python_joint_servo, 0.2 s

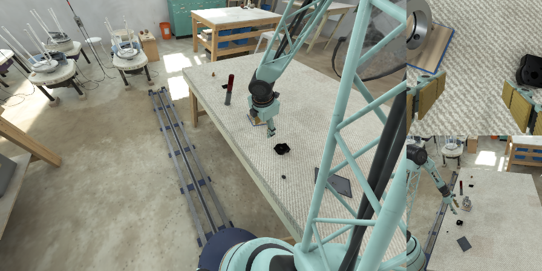R joints -12 29 130 -65 23 128, 663 8 87, 24 -31 -92, -82 -58 -2, 100. Torso joints 10. Base. Head 12 50. Camera 55 226 675, 63 13 -77, 21 -98 0
arm.servo_j([-0.201, 0.511, 2.272, -1.137, 0.396, 2.236])
arm.gripper.move(0.100)
torso.move(0.010)
base.move(0.000, 0.000, 0.000)
head.move(0.210, 0.874)

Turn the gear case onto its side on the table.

arm.servo_j([-0.149, 0.487, 2.318, -1.142, 0.397, 2.250])
arm.gripper.move(0.107)
